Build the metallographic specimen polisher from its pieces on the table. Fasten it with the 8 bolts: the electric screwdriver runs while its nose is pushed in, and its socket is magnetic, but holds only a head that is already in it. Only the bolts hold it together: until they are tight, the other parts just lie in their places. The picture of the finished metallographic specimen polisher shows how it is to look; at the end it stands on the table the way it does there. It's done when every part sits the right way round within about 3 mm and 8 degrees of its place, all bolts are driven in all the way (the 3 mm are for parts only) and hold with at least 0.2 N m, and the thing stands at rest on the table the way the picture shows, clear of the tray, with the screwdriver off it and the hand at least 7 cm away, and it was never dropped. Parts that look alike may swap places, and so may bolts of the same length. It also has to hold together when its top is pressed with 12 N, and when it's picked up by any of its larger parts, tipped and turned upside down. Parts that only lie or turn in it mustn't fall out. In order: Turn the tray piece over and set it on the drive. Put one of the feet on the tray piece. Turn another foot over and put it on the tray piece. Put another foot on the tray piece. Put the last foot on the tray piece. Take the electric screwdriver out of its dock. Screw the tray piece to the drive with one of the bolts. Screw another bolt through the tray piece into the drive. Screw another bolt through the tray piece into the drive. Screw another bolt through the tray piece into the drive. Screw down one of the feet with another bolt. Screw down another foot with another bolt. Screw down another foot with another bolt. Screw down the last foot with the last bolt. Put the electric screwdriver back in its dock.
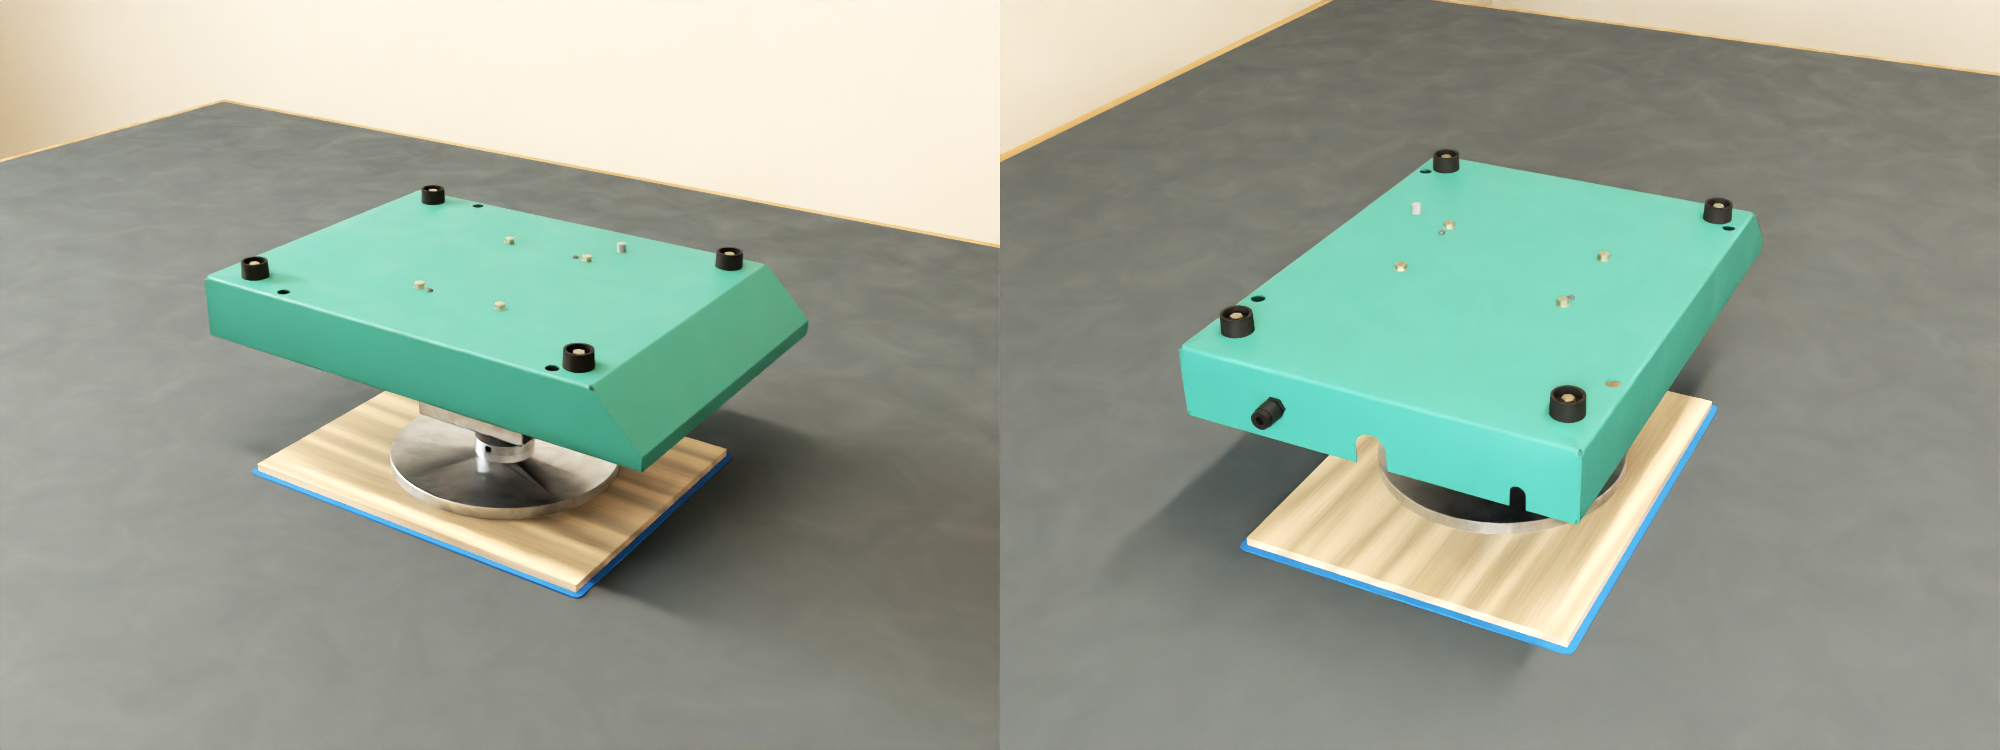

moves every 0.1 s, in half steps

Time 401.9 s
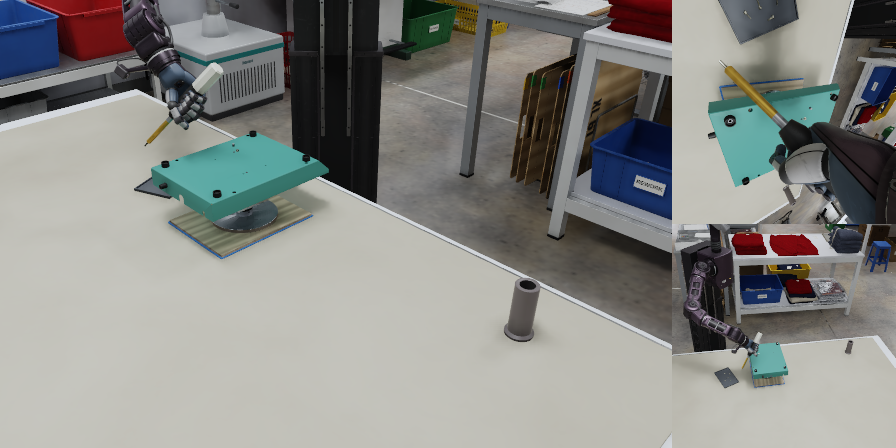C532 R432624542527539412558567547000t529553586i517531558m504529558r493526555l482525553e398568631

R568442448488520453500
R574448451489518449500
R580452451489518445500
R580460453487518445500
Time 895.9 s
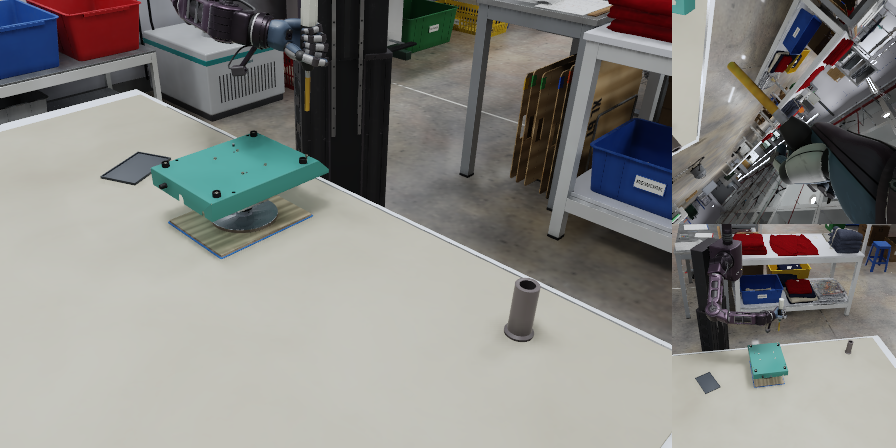C532 R495592538559506420579517559000t529554586i517532556m505530557r492527553l481526551e421578617

R485520491498556502500
R483520493498556502500
R484520495500556500500
R482520500500556498500
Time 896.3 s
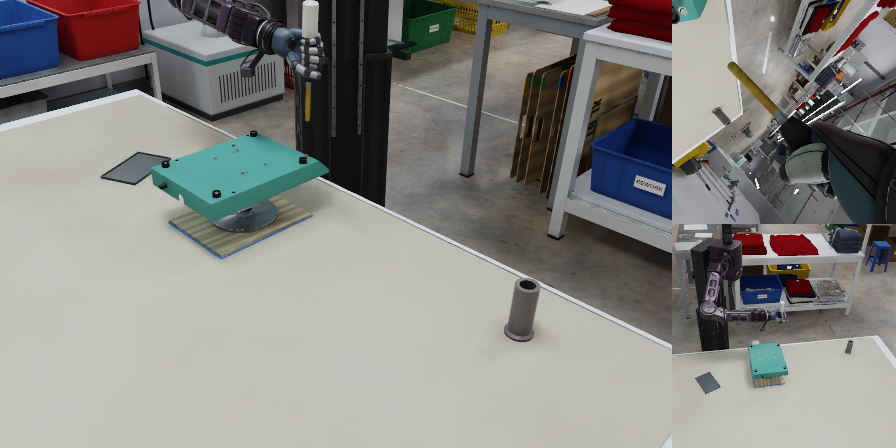C532 R491596535527505404594518528000t529554586i517532556m505530557r493527553l481526551e417574621

R480520502500556500500r498510492e496470480
R478522504500558502500i501506491l500509488
R480524506502556502500
R483524510502556502500e529540489
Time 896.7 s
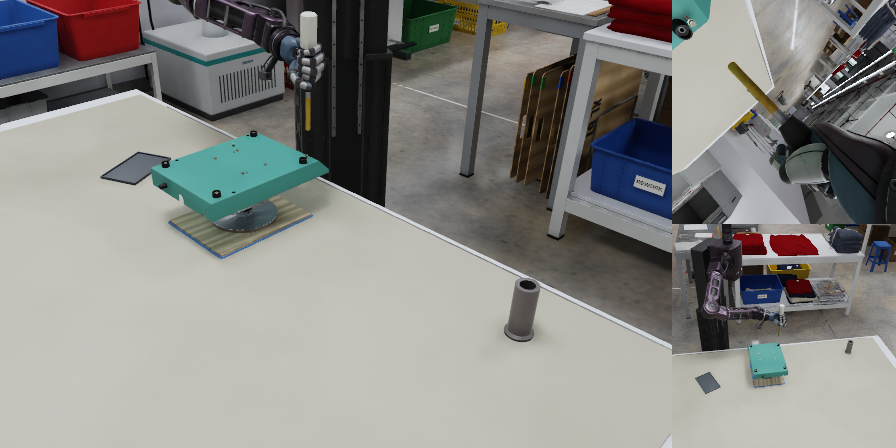C532 R485601535486505401598517487000t529554586i517532556m505530556r492527553l482526551e418574618

R485522509500556502500
R485522509500558500500
R487522511500558500500
R489522515500558500500
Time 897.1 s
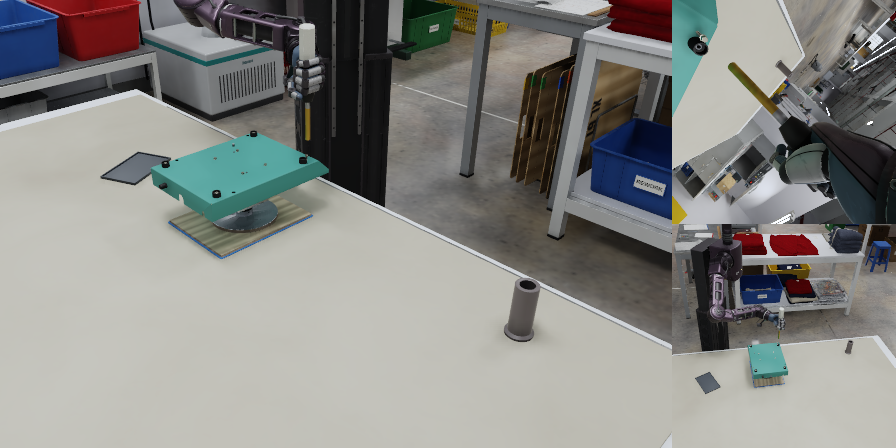C532 R480606537448505415585517450000t529554586i517532556m505530556r492527553l482526550e428586617

R489520517500556500500m499510494e575572511
R492520519500556500500l499509489e591584530
R494522519500556500500i500506491e613592550
R494520519502550500500m500510494e618580556
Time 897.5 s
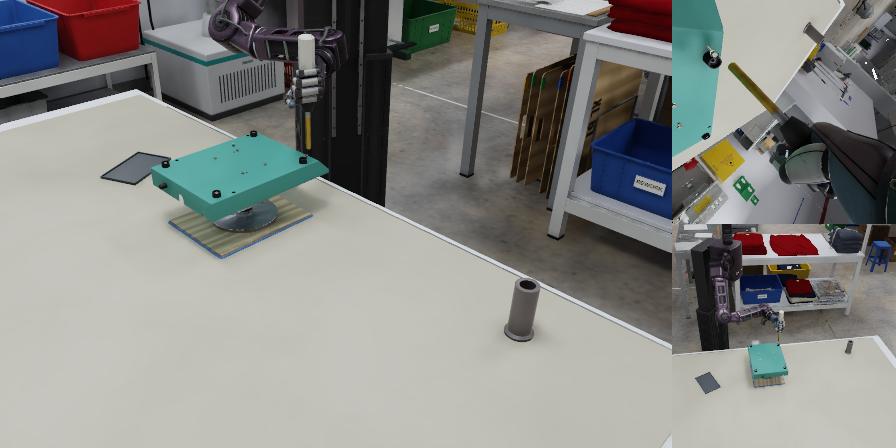C532 R476611541416505446554517417000t529554586i517532556m504530557r492527553l482526550e447603622

R496516518502538502500e598554545
R499510512500522502500
hold
Rr498511493
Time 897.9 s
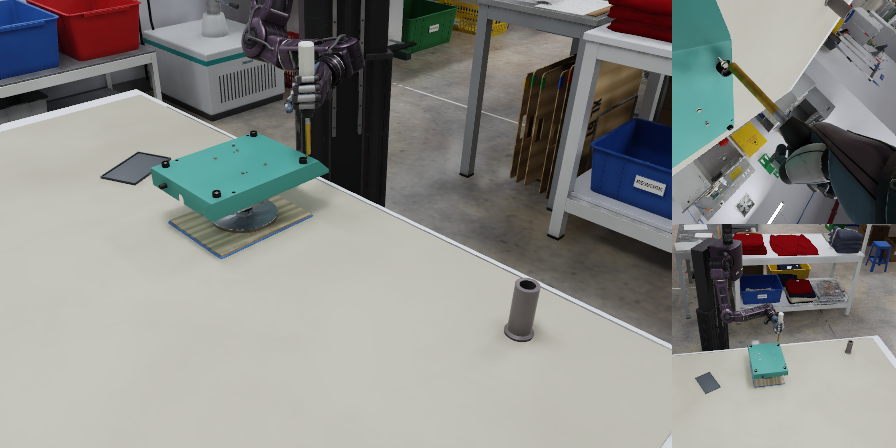C532 R475614544407505463538518409000t529554586i517532556m505530557r492527553l481526551e460610628

hold
R502496502500500498500
hold
R502498502m500510493
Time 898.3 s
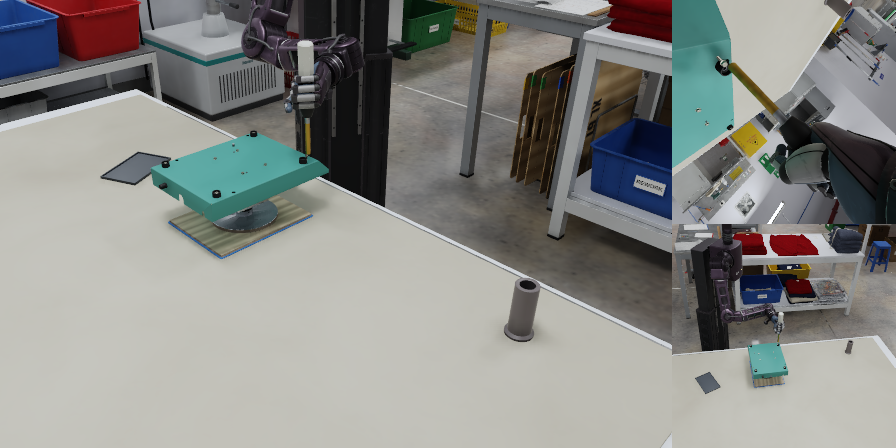C532 R475614544407505463538518409000t529554586i517532556m505530557r492527553l481526551e460610628

Ri500507492
hold
Rr499510493
hold
Rr499510492
hold
Rl500509489
hold
hold
Ri500506491
hold
hold
Rm499510493
hold
hold
hold
hold
hold
hold
Rl499509489
hold
Ri501506491
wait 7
R500498502e503504508
R498498504i500506491
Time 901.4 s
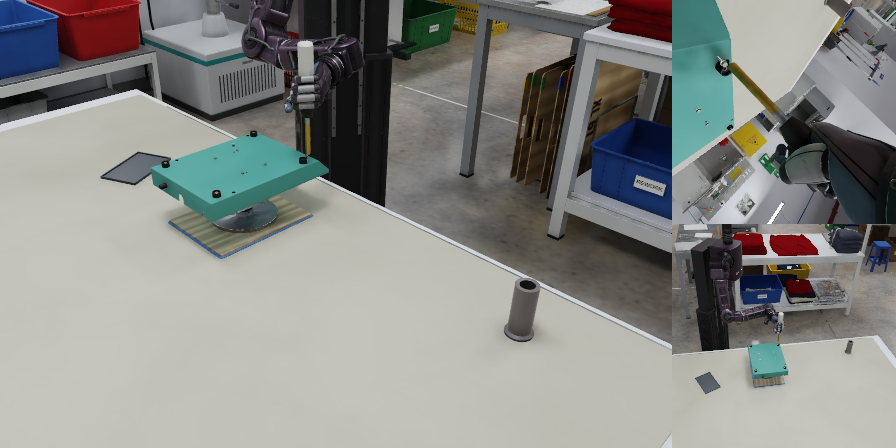C532 R475614544407505463538518409000t529554586i517532556m504530557r492527553l481526551e460610628

R496500504500500498500e505506516
R496504504
R498504504e509508515
Rm500510493
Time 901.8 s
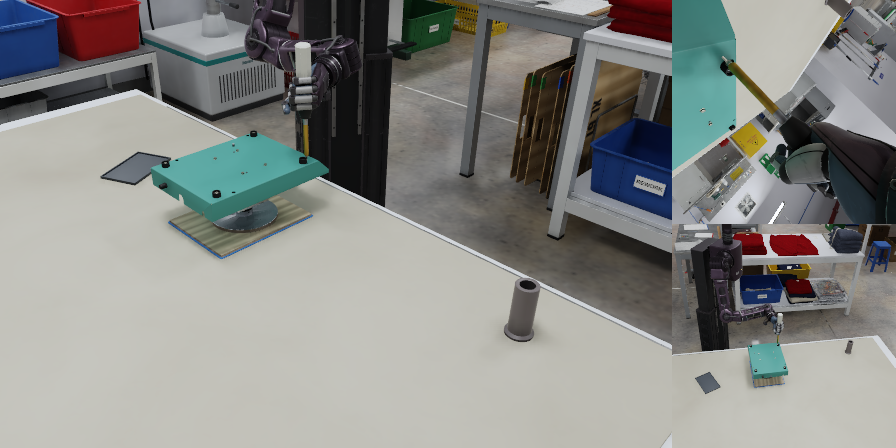C532 R473615545407506463538517409000t529554586i517532556m504530557r492527553l481526551e462611631

Re509504509
R502498502
hold
hold
hold
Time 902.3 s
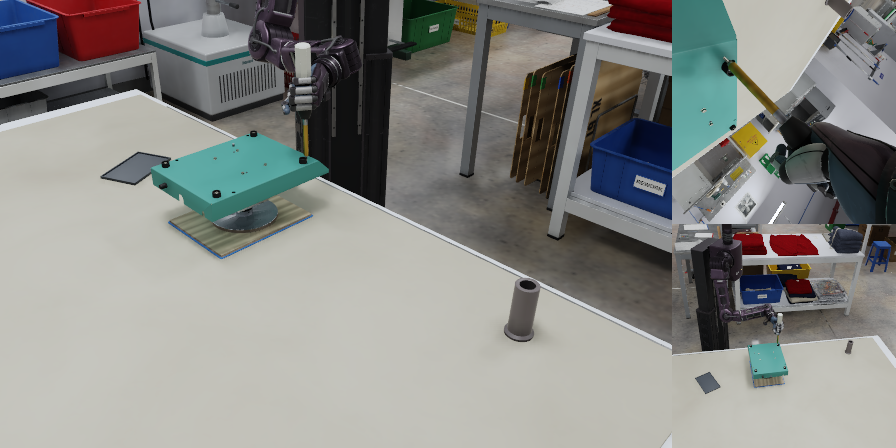C532 R473615545407506463538517409000t529554586i517532556m505530557r492527553l481526551e463612632

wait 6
Rl500509488
R500500502r498511493
hold
hold
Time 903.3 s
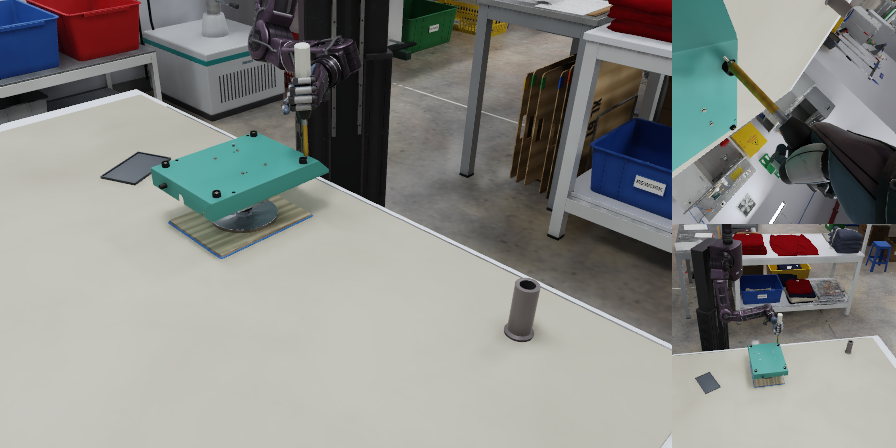C532 R473615545407506463538517409000t529554586i517532556m505530557r492527553l482526551e463612632

R502500500
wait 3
R504500502
hold
R502498504
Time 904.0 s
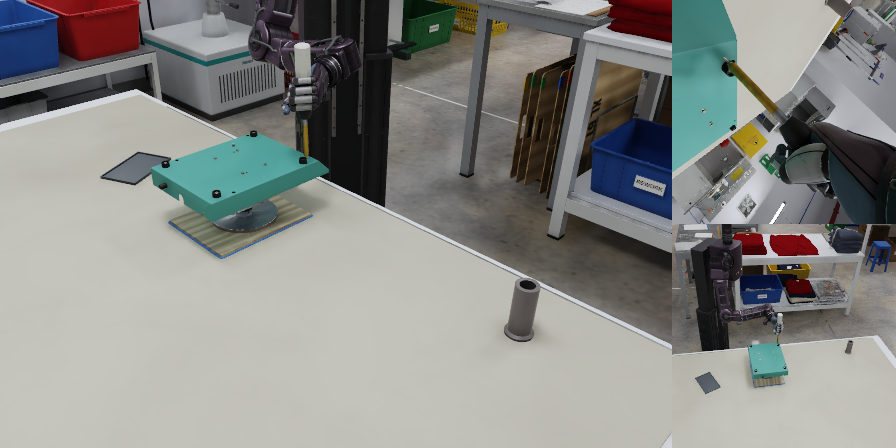C532 R473615545407506463538517409000t529554586i517532556m505530557r492527553l482526551e463612632

hold
R500498502l499509489
Rr499510492
R500498500
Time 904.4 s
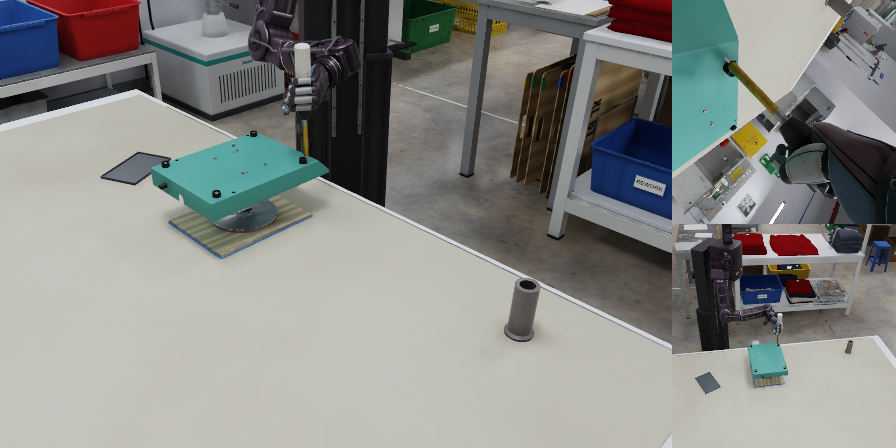C532 R473615545407506463538517409000t529554586i517532556m505530557r492527553l481526551e463612633

R500498498
hold
R502500500i500507492
R504500500
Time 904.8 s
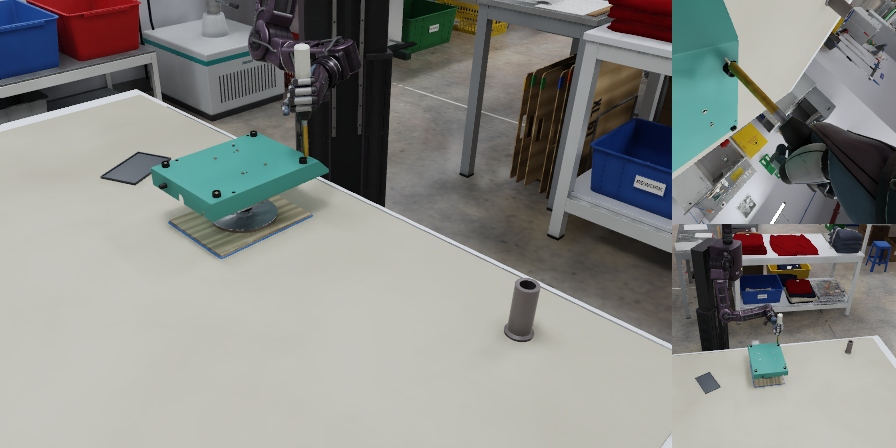C532 R473615545408506463538517409000t529554586i517532556m505530557r492527553l481526551e463612632

R504500502
R502500502
R500500500502498498500
R500502498502492498500
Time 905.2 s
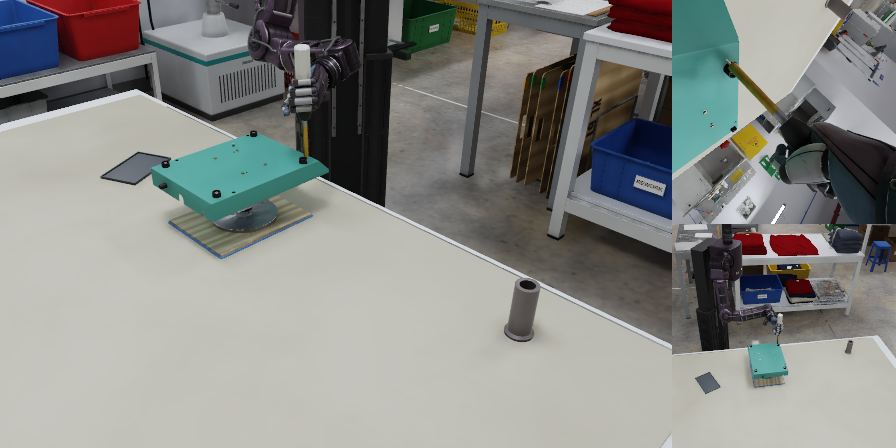C532 R473615544408507462539518410000t529554586i517532557m505530557r492527553l481526551e463612632

R502500496500488500500
R504500498500486500500
R504500496500484500500
R504498496500484500500
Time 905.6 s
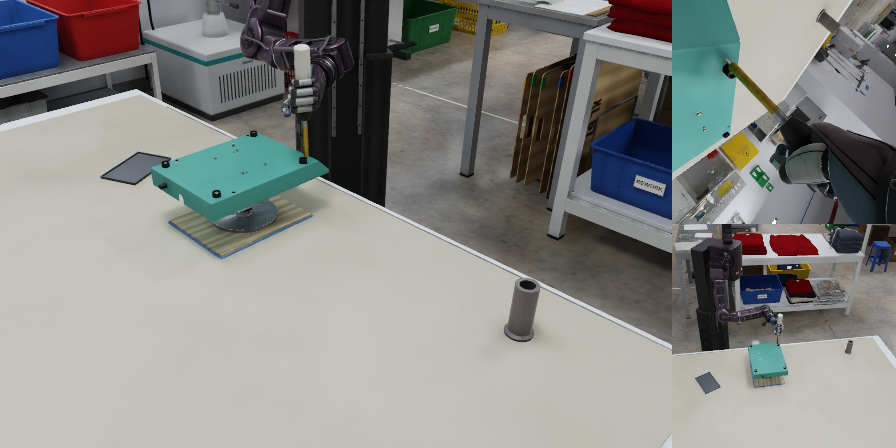C532 R474616543413507452549518415000t529554586i517532557m505530557r492527553l481526551e458611633

R504498498500486500500
R504498498500486500500
R504500496500484500500
R504500496500484500500i500506491
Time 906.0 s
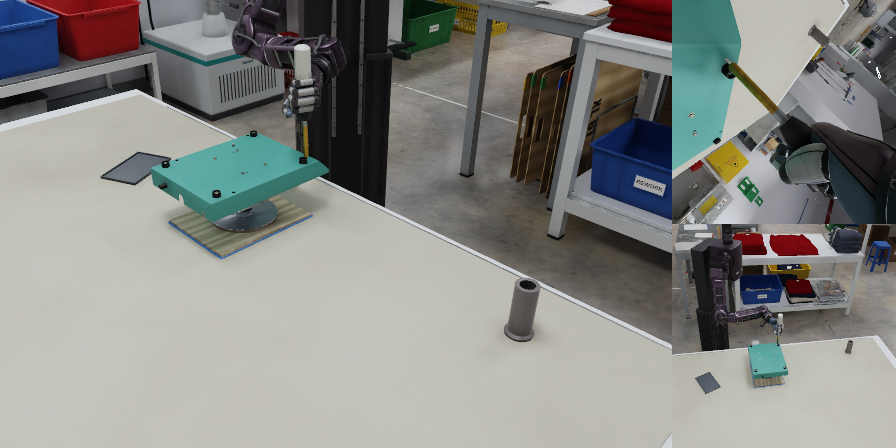C532 R475616542419507442558518421000t529554586i517532557m505530557r492527553l481526551e453610634

R504498498500486500500
hold
R502498500500496500500
Rl500509488
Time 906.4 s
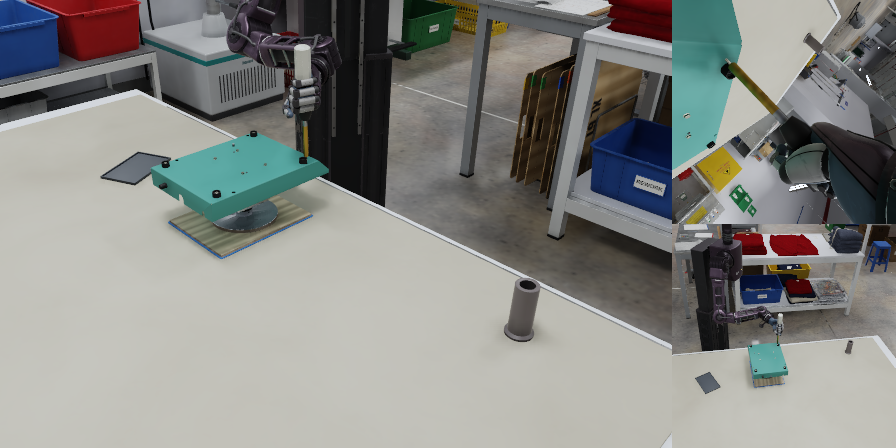C532 R475616541422507438562517424000t529554586i517532556m505530557r492527553l481526551e450609634

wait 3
Rr498511493
hold
R502498502500500502500
hold
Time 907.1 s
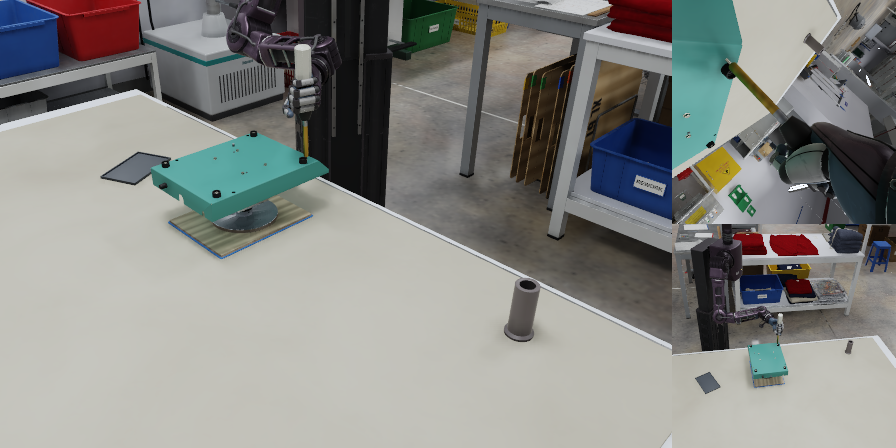C532 R475615541422507438562518424000t529554586i517532556m505530557r492527553l482526551e450609634

hold
R500500502500500500500i501506491
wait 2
Rr499510493
hold
Rl499509489
hold
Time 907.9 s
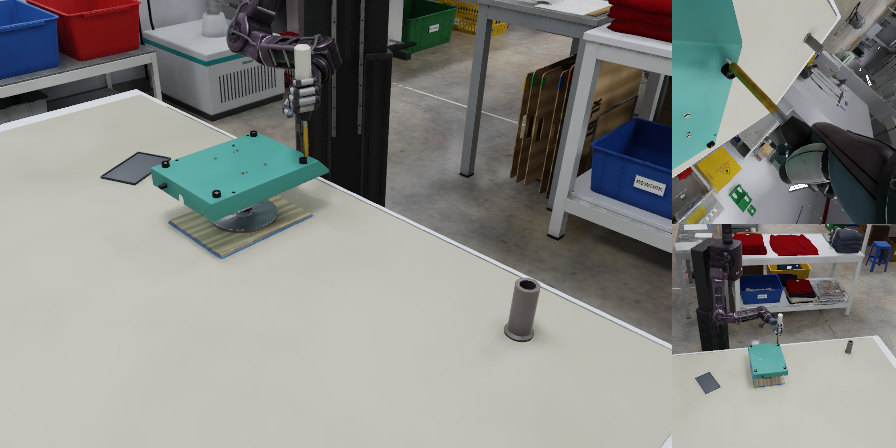C532 R475616541422507438562517424000t529554586i517532556m505530557r492527553l482526551e450609635

hold
Rr499510492
Ri500506491
hold
hold
Rl500509489
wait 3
Rr498510493
hold
R502498500
R504498498500488502500
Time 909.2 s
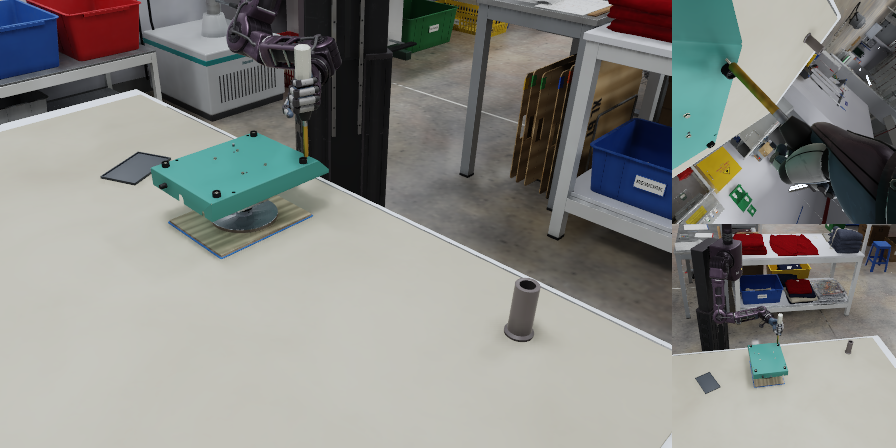C532 R475616541422507437563518424000t529554586i517532556m505530557r492527553l482526551e450609634

R507498493500472502500
R509498491500464500500
R509498491500464500500
R511498493500464500500
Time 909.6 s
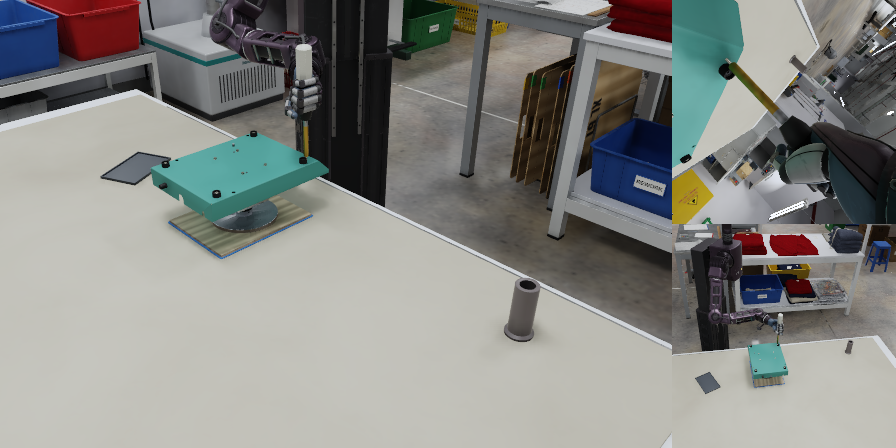C532 R477615539440507420579517442000t529554586i517532556m505530557r492527553l482526551e441604634

R511498493500462500500
R514498495500462500500
R514498495500462500500
R514498495500462500500l499509489
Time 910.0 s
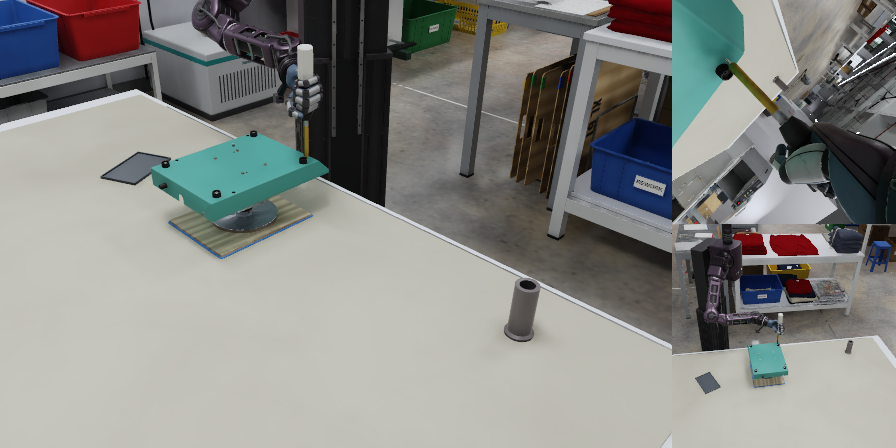C532 R481615537463507407592517465000t529554586i517532556m505530557r492527553l482526551e432598633

R514498497500462500500m499510494
R514498497500464500500
R514498497500462500500
R514498499500462502500
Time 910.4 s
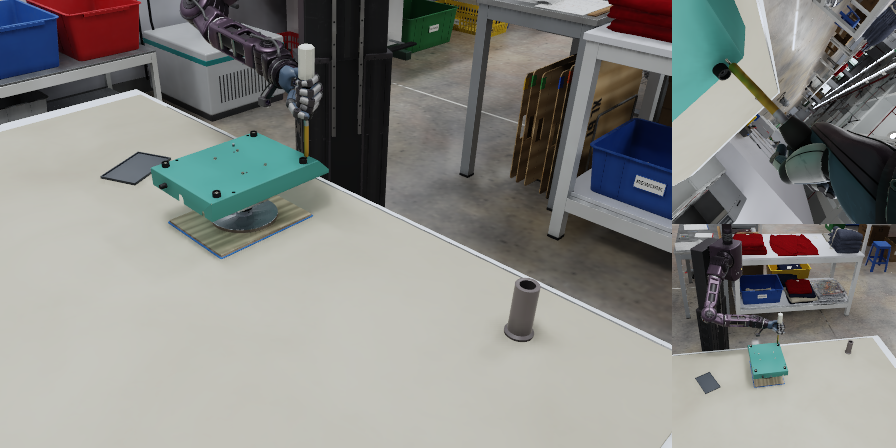C532 R484615536486506401598517487000t529554586i517532556m504531557r492527553l481526551e426593632

R514498499500464502500
R516498501500464500500
R514498501500462500500
R514498503500462500500
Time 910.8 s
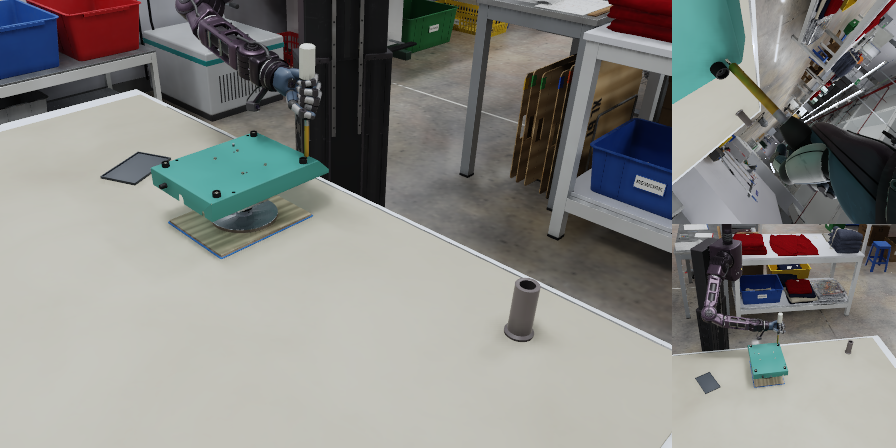C532 R488615536516506401597517517000t529554586i517532556m504531557r492527553l481526551e424590629

R514498503500464500500i500506491m500509493r499510492
R514498503500464500500
R514500505500464502500
R514500505500464502500
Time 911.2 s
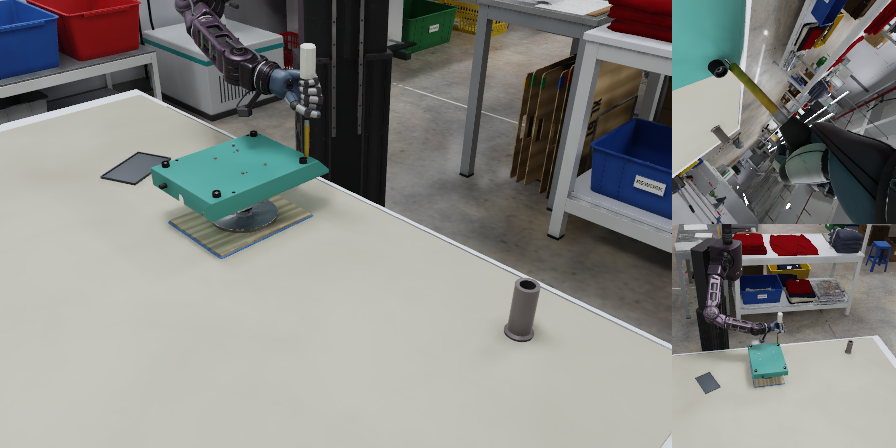C532 R492615537541505409589518542000t529554586i517532556m504530557r492527553l481526551e425588625

R514500505500464500500
R515500507500464500500
R515500509500464500500
R515500509500464500500
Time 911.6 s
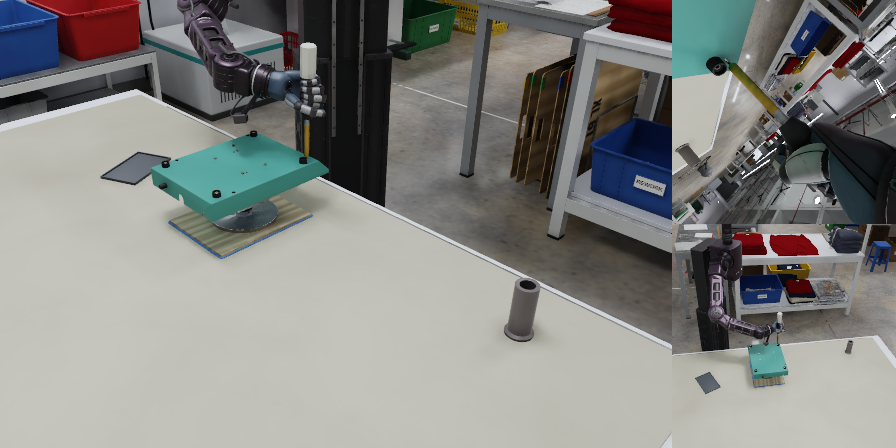C532 R494615538561505421577517561000t529554586i517532556m504530557r492527553l481526551e428587618

R513500509500464500500
R513500509500464500500
R513500509500464500500
R509498507500476500500l500509488
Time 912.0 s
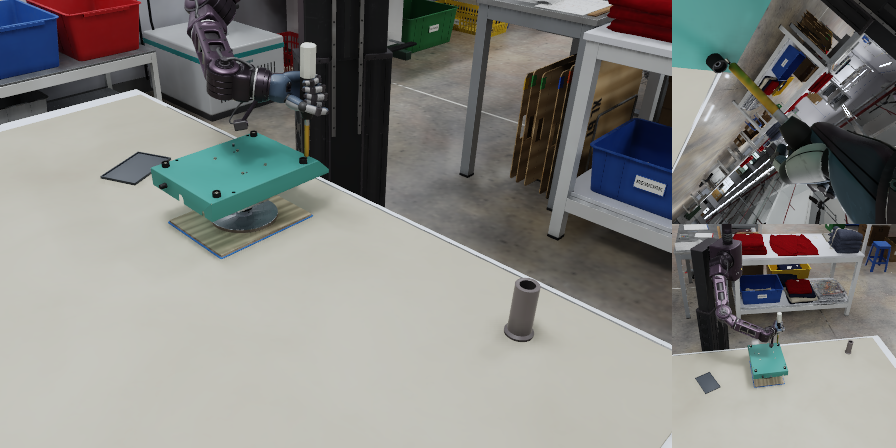C532 R497615541581505442556517581000t529554586i517532556m504530557r492527553l481526551e434586610

R506498503500490500500
hold
hold
Re494490497
